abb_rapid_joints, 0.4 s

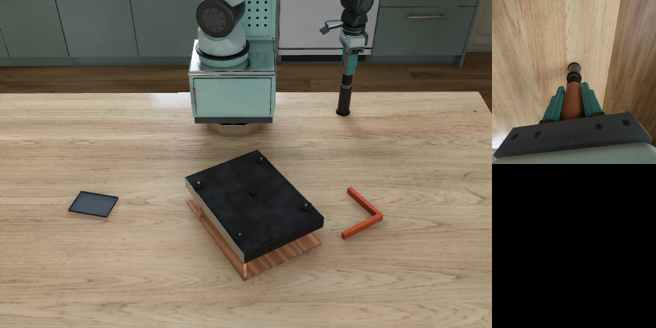R joints -73 35 29 123 -34 30 27, -43 363 172, 0 0 -100, -98 -17 0, 32. Camera 1460 63 1033, -77 -1 -64, -1 100 -1
MoveAbsJ [-72.9,35.0,28.5,123.1,-33.7,30.0,27.0], vmax, fine, tool0;
g_MoveTo 31.7;

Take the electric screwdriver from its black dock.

MoveAbsJ [-72.2,34.4,29.3,123.0,-32.9,30.6,26.2], vmax, fine, tool0;
g_MoveTo 0.0;
